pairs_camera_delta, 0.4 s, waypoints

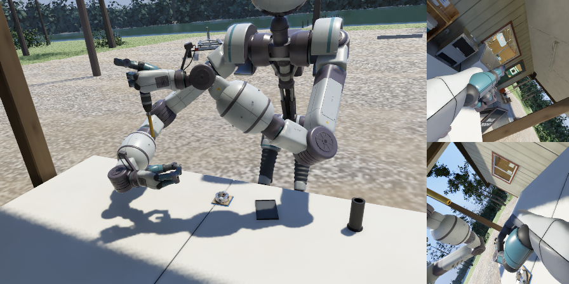R -114 94 1065, 93 -31 20, 32 36 -88, 0, tips 25 50 133, 28 66 135, 9 55 87. L -283 -216 972, -81 -18 56, 57 -43 70, 0, tips 84 -118 98, 32 -44 78, 7 -43 73. Base. Camera 675, -8 -92 -39

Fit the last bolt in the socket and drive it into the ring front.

R: position x=+0 y=+0 z=+0 thumb thumb_x=+0 thumb_y=+1 thumb_z=-1 index index_x=+0 index_y=-1 index_z=-1 middle middle_x=+0 middle_y=+0 middle_z=-1 | L: position x=+0 y=-1 z=+0 rotation rx=-0.3 ry=+0.1 rz=-0.3 thumb thumb_x=-1 thumb_y=+0 thumb_z=+0 index index_x=+0 index_y=-5 index_z=-4 middle middle_x=+0 middle_y=-5 middle_z=-4 | base forward=+0 left=+0 turn_left=+0.0
